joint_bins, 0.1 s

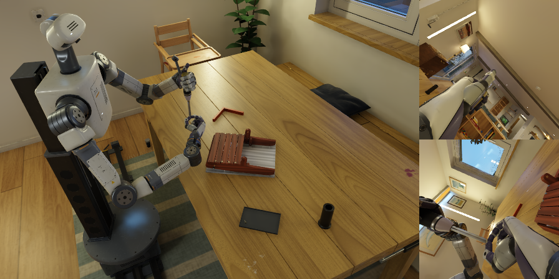R joints 23 19 -34 89 123 -53 17, 481 48 207, -51 82 27, 83 55 -10, 0, tips 19 41 106, 19 53 107, 7 45 62, -10 43 56, -22 42 51. L joints 30 26 -27 112 126 -36 18, 458 -3 415, -45 -86 23, -87 37 -32, 0, tips 69 -93 80, 22 -49 86, 5 -41 80, -11 -41 78, -29 -44 74. Torso joints 681. Base. Camera 565 -1159 1037, 0 78 -63, 100 -6 -7

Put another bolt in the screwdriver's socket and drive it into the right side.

121 130 128 138 120 145 132 0 128 128 128 128 128 128 128 128 128 128 128 128 128 128 128 128 128 128 127 128 128 128 0 128 128 128 128 128 128 128 128 128 128 128 128 128 128 128 128 128 128 128
